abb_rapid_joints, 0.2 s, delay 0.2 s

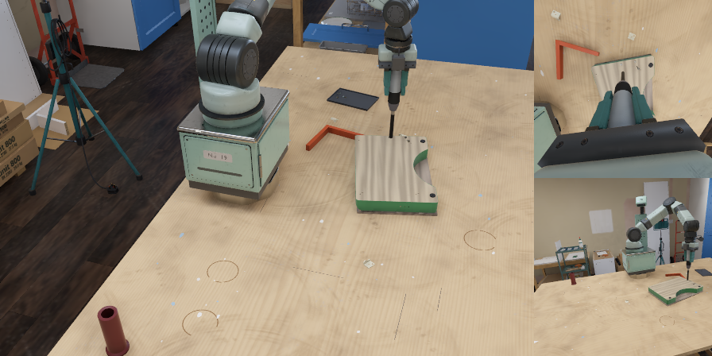R joints -84 55 -67 111 60 60 65, 356 252 970, 1 0 -100, 97 24 1, 32. Camera 557 -1236 1749, -30 76 -58, 94 34 -5
MoveAbsJ [-84.5,54.7,-66.9,110.5,60.4,59.6,65.5], vmax, fine, tool0;
g_MoveTo 31.8;

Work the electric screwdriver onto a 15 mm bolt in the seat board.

MoveAbsJ [-84.2,54.7,-66.8,110.1,60.1,60.3,65.7], vmax, fine, tool0;
g_MoveTo 0.0;
